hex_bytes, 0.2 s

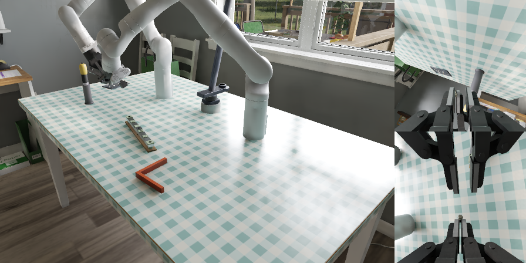R -429 389 1388, 47 88 -5, -77 37 -52, 2. L -391 386 1322, -25 65 72, -73 35 -58, 15. Camera 1339, 0 44 90, 100 1 0

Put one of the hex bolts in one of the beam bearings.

88C84B84480780876AFFF8018007FF800800800D20
